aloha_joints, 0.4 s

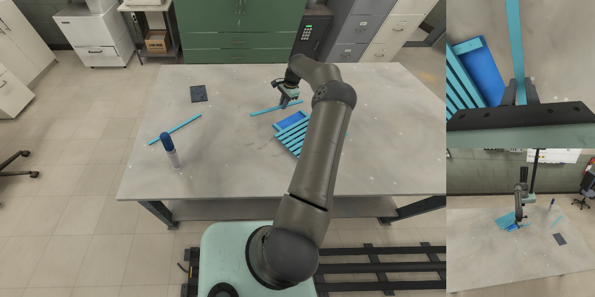R joints 27 62 29 54 -27 70 -112, 710 -178 55, 0 0 -100, 95 33 0, 16. Torso joints 430. Base. Camera 5 149 671, 57 -1 -82, -2 -100 0
[0.474, 1.081, 0.505, 0.937, -0.475, 1.220, -1.949, 0.15, 0.430, 0.000, 0.000, 0.000]

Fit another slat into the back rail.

[0.650, 1.031, 0.586, 1.084, -0.540, 1.170, -2.267, 0.00, 0.430, 0.000, 0.000, 0.000]
